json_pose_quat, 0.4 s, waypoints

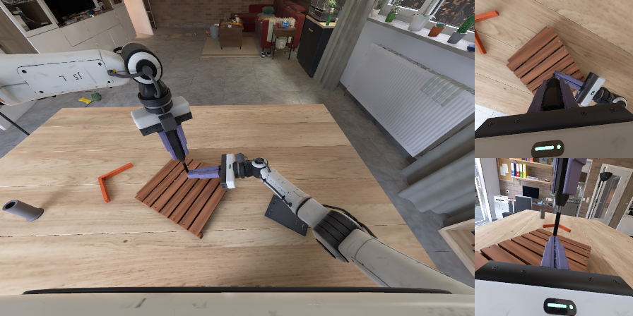R 485 174 82, -3 99 -12, 100 3 0, 2. L 487 186 202, -1 0 -100, 57 -82 0, 29. Base. Head 0 50. Camera 147 0 580, 64 0 -77, 0 -100 0
{"right": {"position": [0.485, 0.174, 0.082], "rotation": [0.477, -0.522, -0.535, -0.462], "gripper": 0.002}, "left": {"position": [0.487, 0.186, 0.202], "rotation": [0.001, 0.955, 0.297, -0.003], "gripper": 0.029}, "base": [0.000, 0.000, 0.000], "head": [-0.001, 0.873]}

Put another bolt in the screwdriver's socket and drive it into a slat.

{"right": {"gripper": 0.000}, "left": {"position": [0.487, 0.186, 0.199], "rotation": [0.000, 0.957, 0.291, -0.003], "gripper": 0.000}}
